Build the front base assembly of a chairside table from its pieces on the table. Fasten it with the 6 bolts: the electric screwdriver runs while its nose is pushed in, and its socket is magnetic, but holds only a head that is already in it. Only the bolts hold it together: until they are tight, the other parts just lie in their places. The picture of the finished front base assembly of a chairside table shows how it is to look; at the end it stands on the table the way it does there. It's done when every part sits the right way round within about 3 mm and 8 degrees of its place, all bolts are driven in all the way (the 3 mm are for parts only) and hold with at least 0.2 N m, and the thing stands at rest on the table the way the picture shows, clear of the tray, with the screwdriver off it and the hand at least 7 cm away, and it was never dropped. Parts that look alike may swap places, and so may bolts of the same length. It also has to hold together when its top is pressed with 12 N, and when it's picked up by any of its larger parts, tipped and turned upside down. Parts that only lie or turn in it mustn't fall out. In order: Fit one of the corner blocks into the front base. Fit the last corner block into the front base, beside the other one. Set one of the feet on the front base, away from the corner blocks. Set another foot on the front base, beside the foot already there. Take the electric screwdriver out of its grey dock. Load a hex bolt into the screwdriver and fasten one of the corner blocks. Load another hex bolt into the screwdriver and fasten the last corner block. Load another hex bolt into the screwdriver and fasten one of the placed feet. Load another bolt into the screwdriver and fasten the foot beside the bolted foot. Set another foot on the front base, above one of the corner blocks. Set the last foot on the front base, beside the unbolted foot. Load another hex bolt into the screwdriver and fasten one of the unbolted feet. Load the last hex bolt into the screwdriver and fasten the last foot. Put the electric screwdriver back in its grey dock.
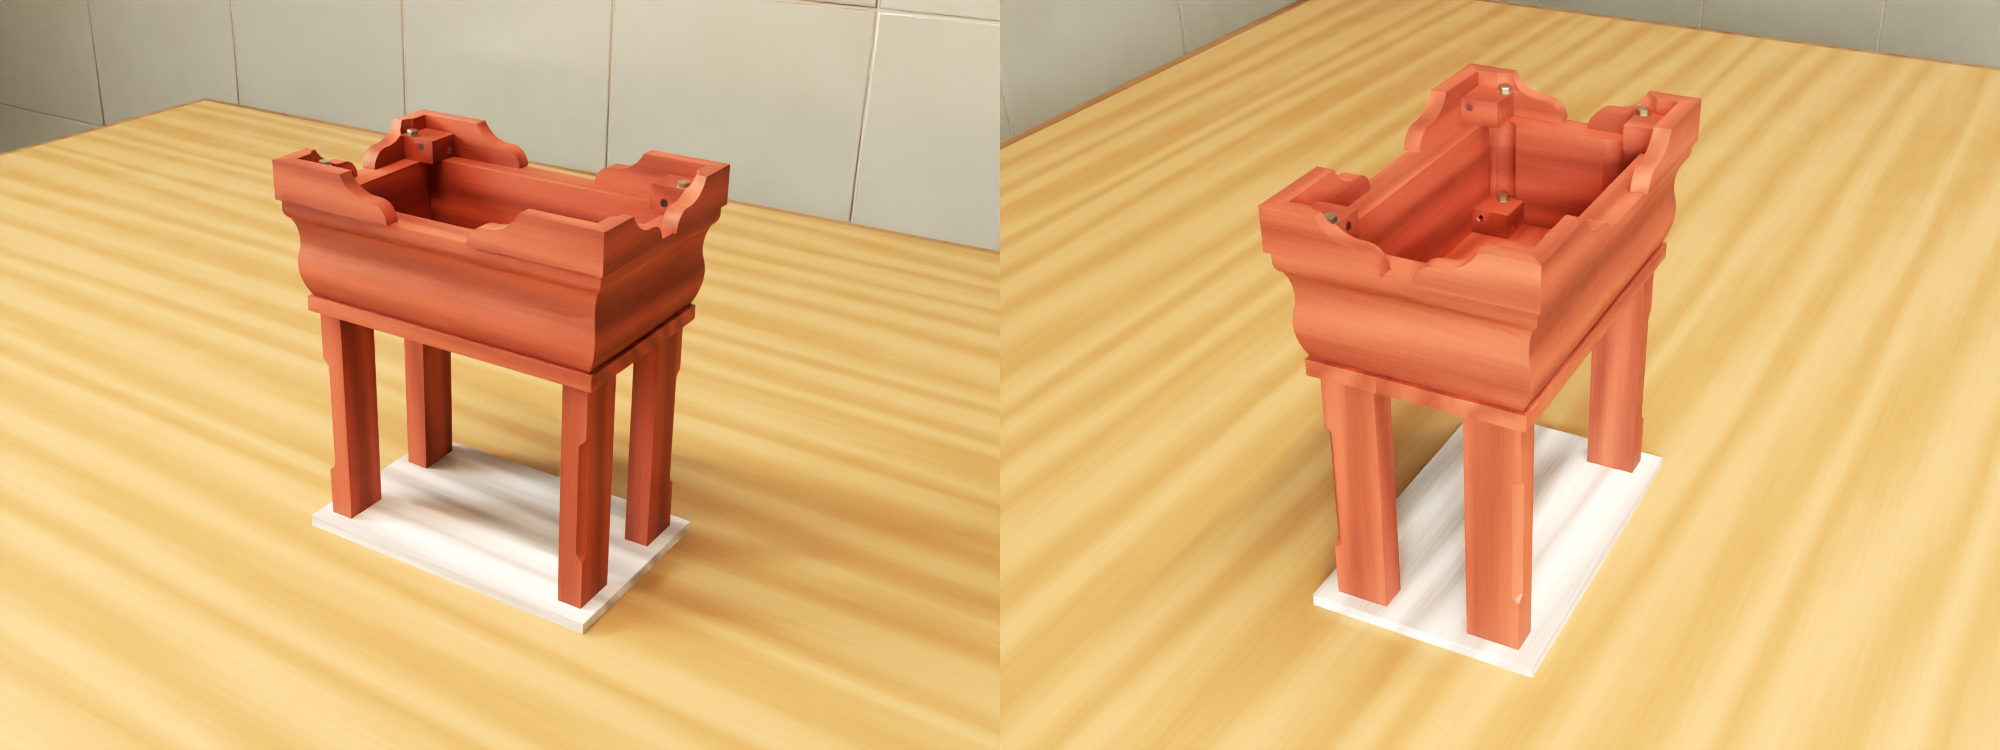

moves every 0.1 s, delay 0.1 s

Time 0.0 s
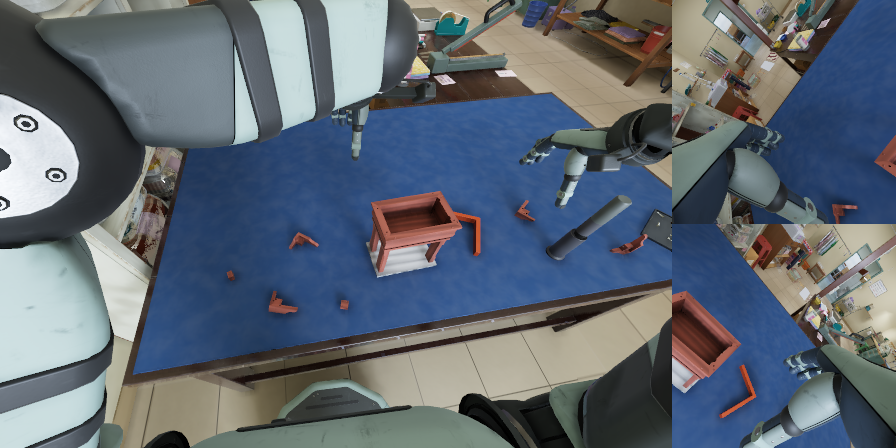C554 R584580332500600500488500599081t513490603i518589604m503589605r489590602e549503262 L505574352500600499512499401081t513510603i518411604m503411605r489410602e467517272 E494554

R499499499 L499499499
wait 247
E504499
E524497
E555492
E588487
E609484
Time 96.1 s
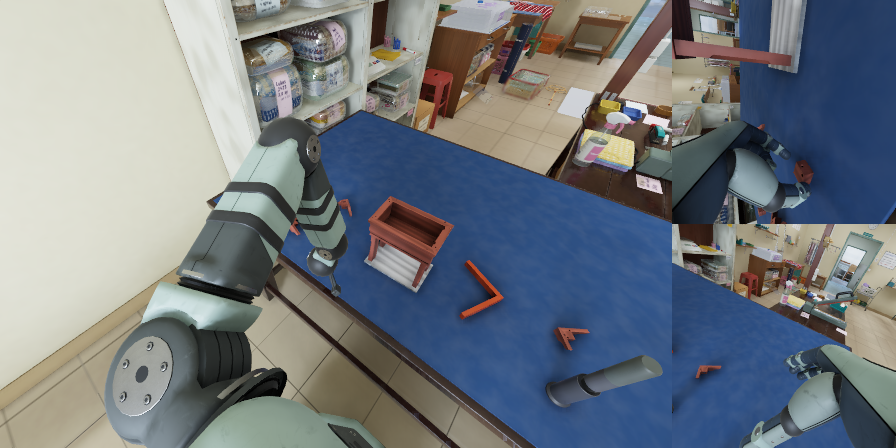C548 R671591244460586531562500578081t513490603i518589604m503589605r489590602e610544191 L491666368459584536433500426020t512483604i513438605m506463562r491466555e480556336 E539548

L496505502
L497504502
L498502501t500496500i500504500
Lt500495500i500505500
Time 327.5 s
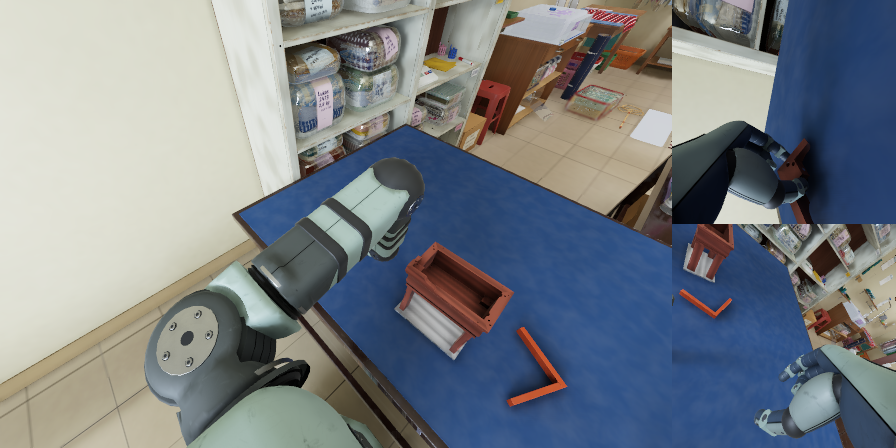C548 R671590218499600500504500600026t513513605i512566606m505536562r492534555e603542179 L486665372454588495545518413012t513478604i513444605m505463561r492466555e518566325 E548548

Li504523491m500500497r500500498
Lt502478493i502522492r500500498
Lt503480493i501521492m500500497r500500498
Lt503482494i503519494r500500498
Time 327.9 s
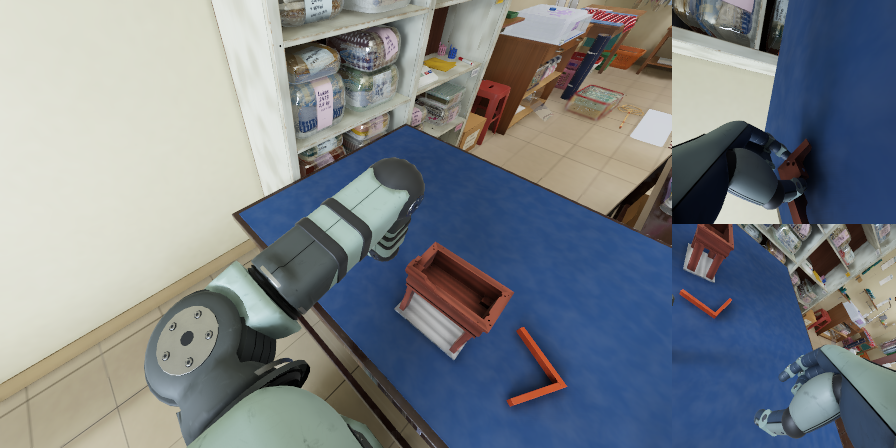C548 R671590218499600500504500600026t513513605i512566606m505536562r492534555e603542179 L486665372454588495545519413011t512477604i513444605m505463558r492466552e518566326 E548548

Lt502485495i503516495m500500498r500500498
Lt501487496i501514496m500500498r500500498
Lt501488497i501513496m500500498r500499498
Lm500499498
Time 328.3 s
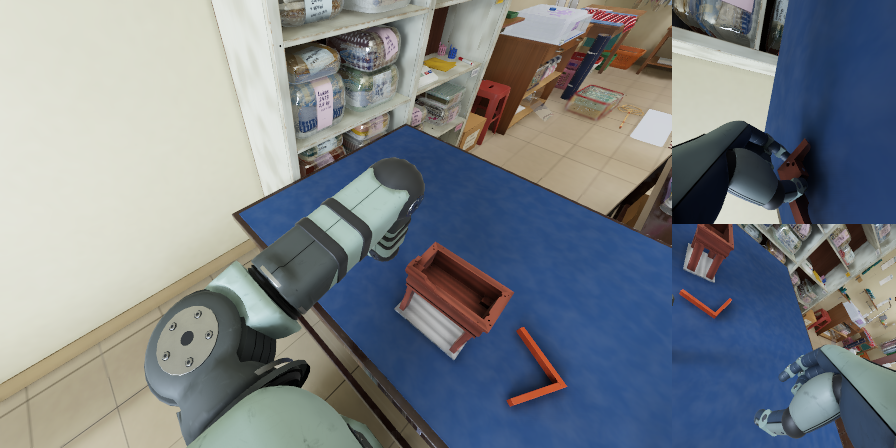C548 R671590218499600500504500600026t513513605i512566606m505536562r492534555e603542179 L486665372454588495545518413012t512478604i513444605m505463555r492466549e518566325 E548548

Lr500499499
Lr500499499
Lt502485496i503514496
L499496500t502484496i503515496r500499499
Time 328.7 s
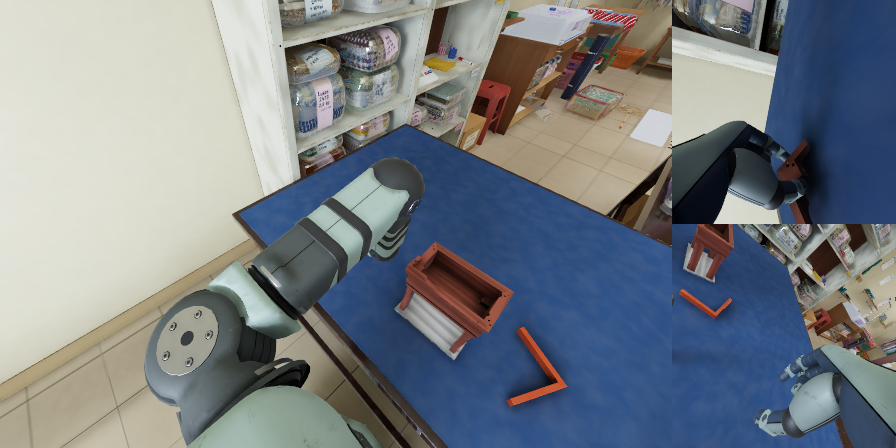C548 R671590218499600500504500600026t513513605i512566606m505536562r492534555e603542179 L486665372454588495545518413013t512479604i512444605m505462553r492465548e518566325 E548548

L499491500500500499500t502483495
L498490499501498496500i502517495
L496491498502495493500i502516495
L495494498503493490500t502485496i501515495
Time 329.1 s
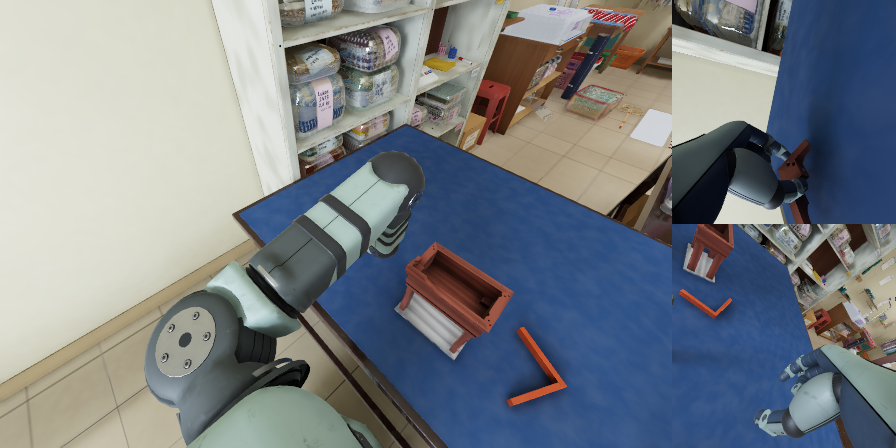C548 R671590218499600500504500600026t513513605i512566606m505536562r492534555e603542179 L486663372456590495547518413012t512478604i514444605m505462553r492464547e517562326 E548548

L495497498503492488500t502486496
L496498498502491488500i501514496
L496499499502492489500i502513496
L496500499503493490500t501487497
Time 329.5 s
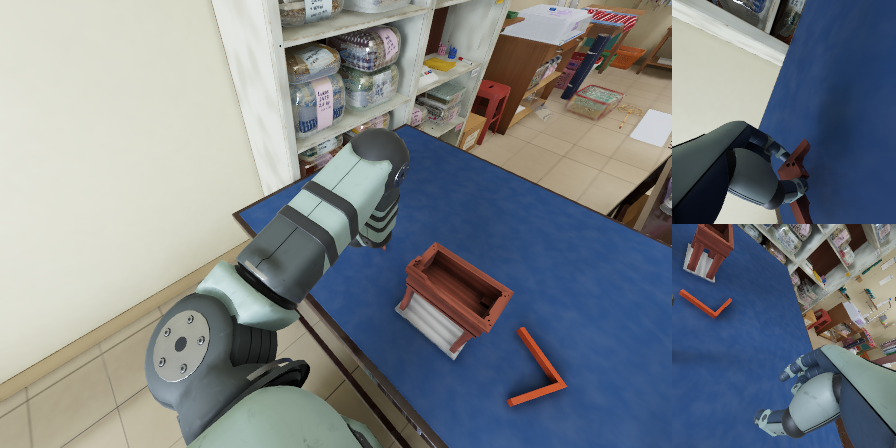C548 R671590218499600500504500600026t513513605i512566606m505536562r492534555e603542179 L485661371472596495559513420013t513478604i513444605m505462553r492464547e510555329 E548548

L496500500503493490500
L496500499502494491500e483494509
L496501499502494492500t501486496
L496502498502495493500t501485496
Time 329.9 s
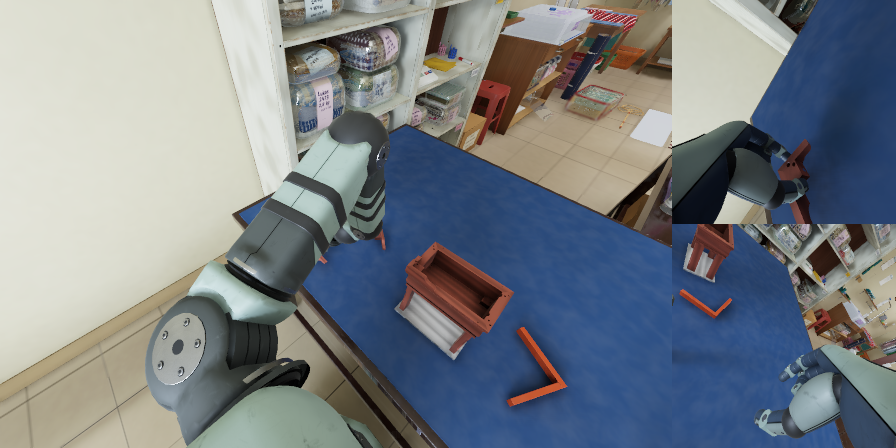C548 R671590218499600500504500600026t513513605i512566606m505536562r492534555e603542179 L484661371487599497568507427013t512479604i513444605m505462553r492464547e503552333 E548548

L497502498502495493500i501513496
L498502499501496494500i501514496
L497503499501497495500
L497505500501498497500i502513496
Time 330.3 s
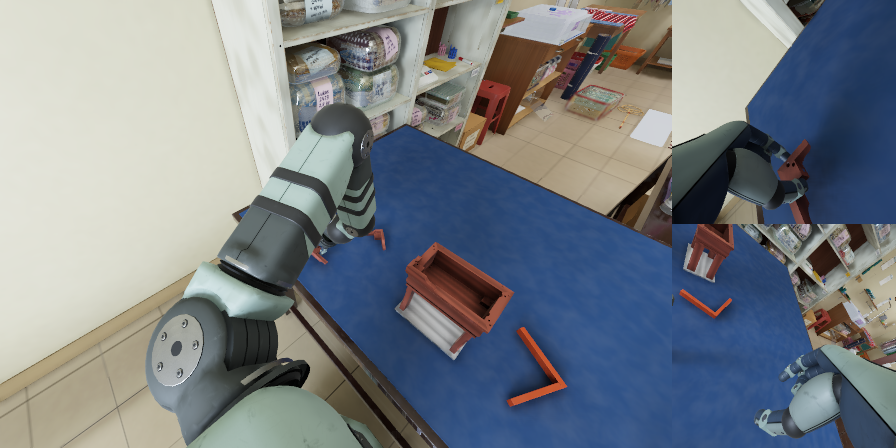C548 R671590218499600500504500600026t513513605i512566606m505536562r492534555e603542179 L484662370497600499574501433013t512479604i513444605m505462553r492464547e498550335 E548548

L498507500t501487496
L499507500t501487497i502512497
L499505500
hold
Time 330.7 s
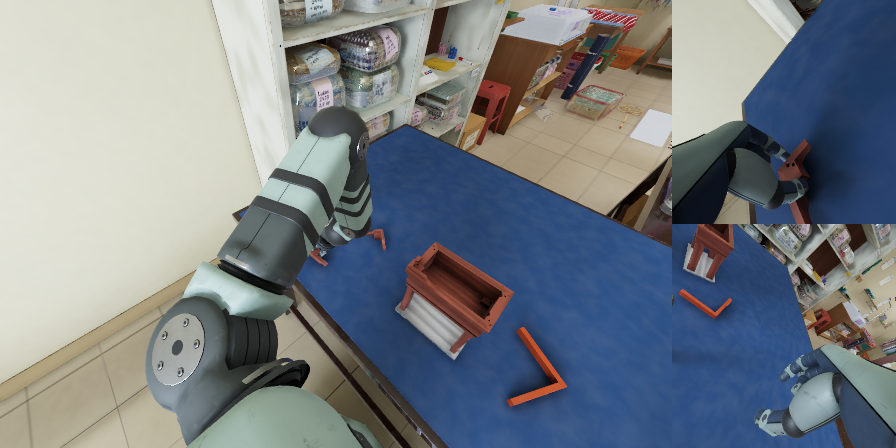C548 R671590218499600500504500600026t513513605i512566606m505536562r492534555e603542179 L483665370499600499575500434013t512479604i513444605m505462553r492464547e498552336 E548548

hold
Lt501488497
L499501500t501489497i502511497
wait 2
Lt500495499i500505499
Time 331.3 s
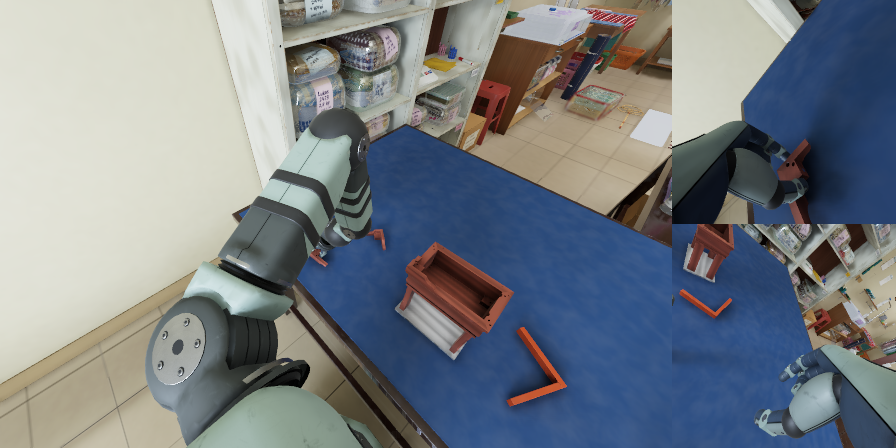C548 R671590218499600500504500600026t513513605i512566606m505536562r492534555e603542179 L483665371499600499575500434013t512479604i513444605m505462553r492464547e498553336 E548548

Lt500500501i499500500
Lt500501500i500499500
hold
Lt500501500i500499500
Lt500501500i500499500
Lt500505500i500495500
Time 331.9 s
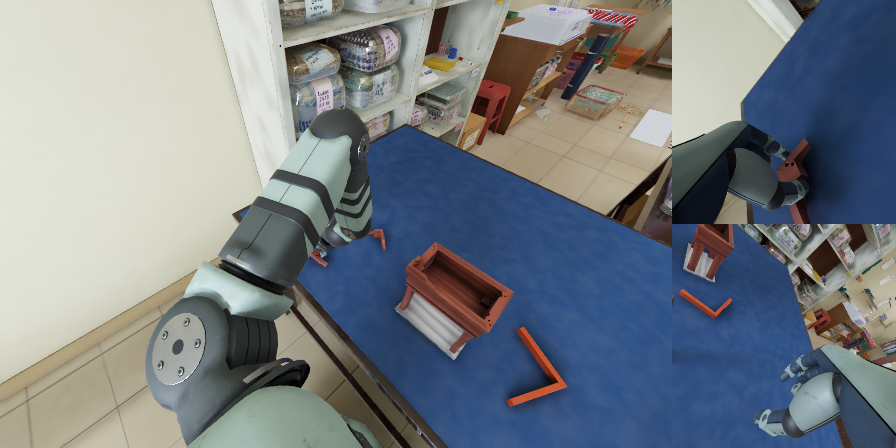C548 R671590218499600500504500600026t513513605i512566606m505536562r492534555e603542179 L483666371499600499575500434016t512481605i513442605m505462553r492464547e498553336 E548548

Lt500507500i500492500m500501504r500501504
Lt501506500m500502506r500502505
Lm500501506r500502506
Li500499500m500500505r500501505
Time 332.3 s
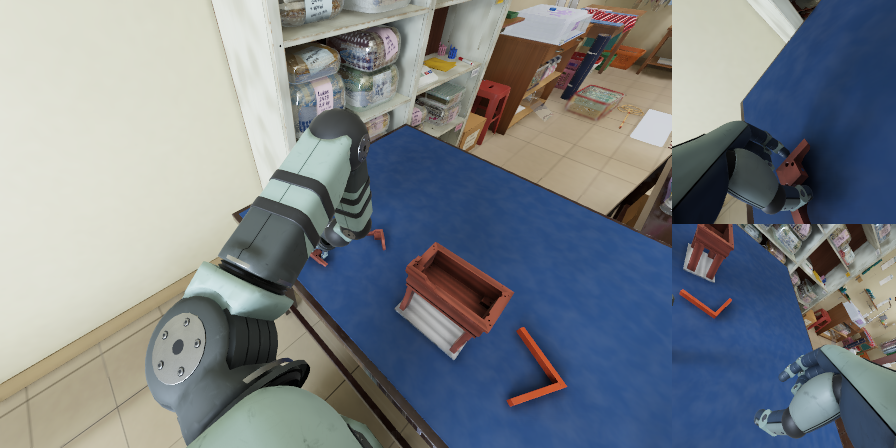C548 R671590218499600500504500600026t513513605i512566606m505536562r492534555e603542179 L483666371499600499575500434025t512487605i513434605m505464557r492466551e498553336 E548548

Lm500499504
Lr500500502
Lm500500501
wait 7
L499497500
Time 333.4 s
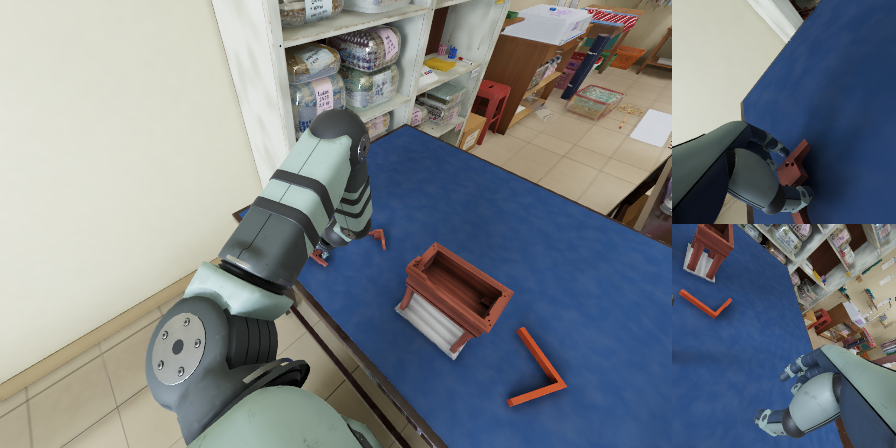C548 R671590218499600500504500600026t513513605i512566606m505536562r492534555e603542179 L483666371499600499575500434027t513488605i513434605m505463562r492466555e498553336 E548548

L499493500
L499486500
L498478499
L500476501497500502500
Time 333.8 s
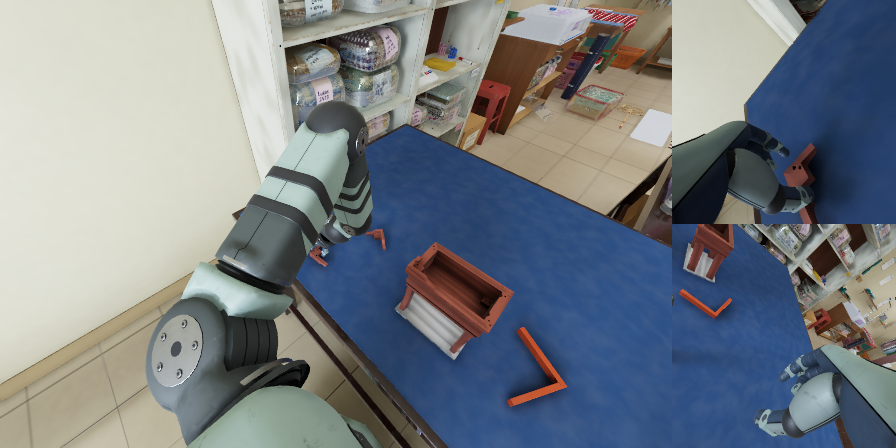C548 R671590218499600500504500600026t513513605i512566606m505536562r492534555e603542179 L483661371499600499575500434027t513488605i513434605m505463562r492466555e497550335 E548548

L505480506491500508500
L508487511486500513500
L509493512482500516500
L509498512480500517500
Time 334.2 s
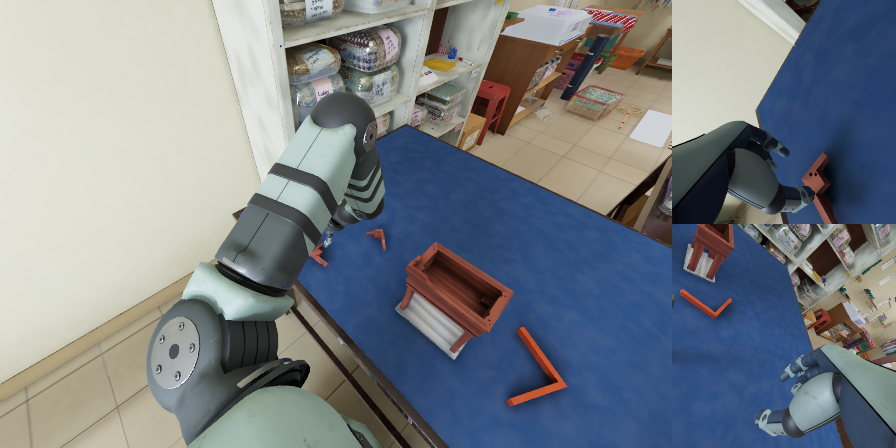C548 R671590219499600500504500600026t513513605i512566606m505536562r492534555e603542179 L486653374486598484575500434027t513488605i513434605m505463562r492466555e500546333 E548548

L509501511480499517500
L508502510481499517500
L508504508483500515500
L506507506486500512500
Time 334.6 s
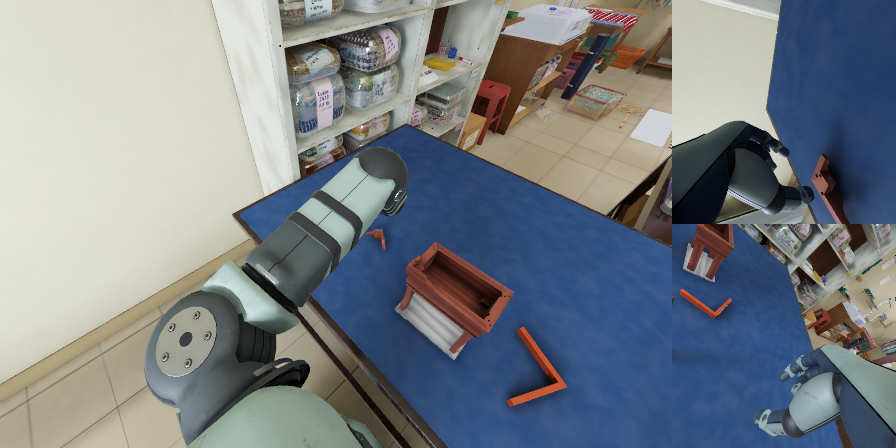C548 R671590218499600500504500600026t513513605i512566606m505536562r492534555e603542179 L489653377463582456576500435027t513488605i513434605m505463562r492466555e513564330 E548548

L503508503490500508500
L501507500494501505500
hold
hold
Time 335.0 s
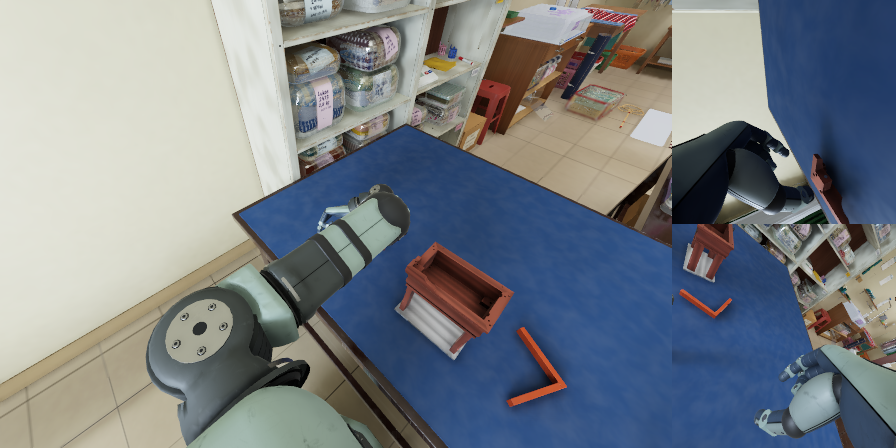C548 R671590218499600500504500600026t513513605i512566606m505536562r492534555e603542179 L490656378454570446576500434027t513488605i513434605m505463562r492466555e517583327 E548548

hold
L499500500
hold
hold
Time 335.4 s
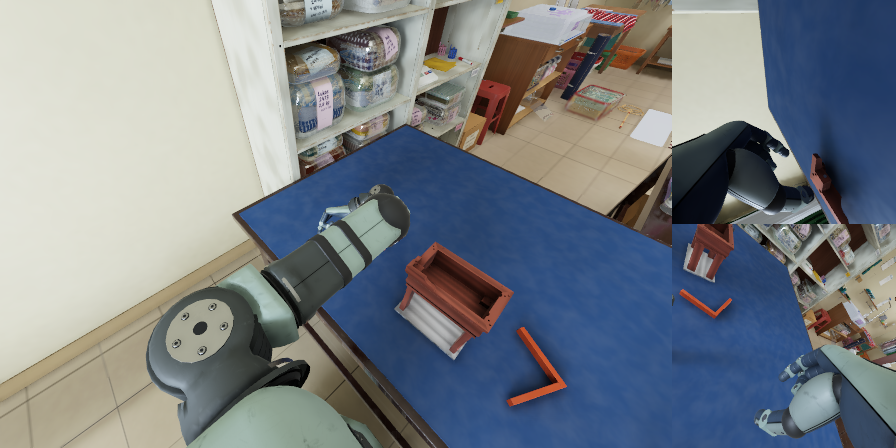C548 R671590218499600500504500600026t513513605i512566606m505536562r492534555e603542179 L491656378454571446576500434027t513488605i513434605m505463562r492466555e517584327 E548548

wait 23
L496502497
L493506495
L492508493500501500500
L491509491500502500500
